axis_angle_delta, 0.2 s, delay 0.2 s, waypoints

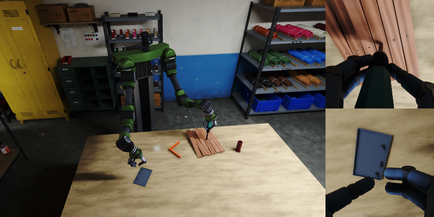R 689 -502 901, 0 0 -100, -60 -80 0, 13, tips 0 -16 130, 12 14 131, -12 14 131. L 721 176 933, -1 -5 -100, 67 74 -5, 18, tips 0 18 144, 12 -17 146, -12 -17 146. Base. Camera 1522 -848 2000, -68 47 -57, 57 82 -1

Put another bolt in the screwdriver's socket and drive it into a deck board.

right position: 0.1 0.0 0.0; rotation: 0.88 0.45 -0.17 0.3; gripper: 1.2; thumb: 0.0 0.0 0.0; index: 0.0 0.0 0.0; middle: 0.0 0.0 0.0
left position: -0.1 0.0 -1.0; rotation: 0.28 0.96 0.00 0.7; gripper: 0.3; thumb: 0.0 -2.4 -1.1; index: 0.0 2.1 -0.9; middle: 0.0 2.0 -0.8
base: 0.0 -0.1 0.0
